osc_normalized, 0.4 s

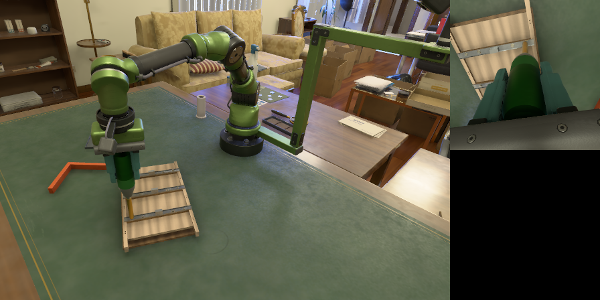R 521 126 943, -1 -5 -100, 90 -43 1, 38. Camera 721 629 1331, -60 -60 -53, -73 69 5

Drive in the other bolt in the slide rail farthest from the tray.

[-0.011, -0.040, -0.002, 0.069, -0.019, 0.006, 0.41]
